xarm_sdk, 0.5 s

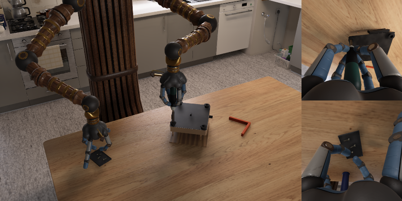R 623 -356 818, -1 0 -100, -67 -75 0, 15, tips 0 -17 163, 144 0 159, 0 18 163, -146 0 158. L 699 51 1027, -1 0 -100, -100 2 1, 25, tips 0 22 178, 23 0 178, 0 -23 178, -22 -1 178. Base. Camera 1850 -609 1832, -78 36 -51, 44 90 -4
right.set_servo_cartesian([622.9, -356.1, 817.5, 179.9, 0.4, -41.7])
right.set_gripper_position(67)
right.move_thumb(0.0, -17.5, 162.7)
right.move_index(144.4, -0.3, 159.1)
right.move_middle(0.4, 17.6, 162.5)
right.move_ring(-145.9, 0.0, 157.6)
left.set_servo_cartesian([699.4, 51.2, 1026.6, 179.3, 0.2, -91.0])
left.set_gripper_position(109)
left.move_thumb(0.0, 21.9, 177.8)
left.move_index(22.8, -0.4, 177.8)
left.move_middle(-0.2, -22.8, 178.3)
left.move_ring(-22.2, -0.6, 178.0)
base.move(0.0, 0.0, 0.0)

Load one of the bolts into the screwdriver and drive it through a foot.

right.set_servo_cartesian([623.0, -355.9, 817.4, 179.9, 0.4, -41.7])
right.set_gripper_position(68)
right.move_thumb(0.0, -17.7, 162.2)
right.move_index(145.5, -0.3, 158.2)
right.move_middle(0.4, 17.7, 162.5)
right.move_ring(-145.9, 0.0, 157.7)
left.set_servo_cartesian([699.8, 51.5, 1031.9, 179.3, 0.2, -91.0])
left.set_gripper_position(44)
left.move_thumb(1.0, 0.8, 165.0)
left.move_index(-11.3, -3.5, 154.8)
left.move_middle(-0.6, 13.1, 153.3)
left.move_ring(12.7, -0.4, 153.1)
base.move(0.0, -0.1, 0.0)
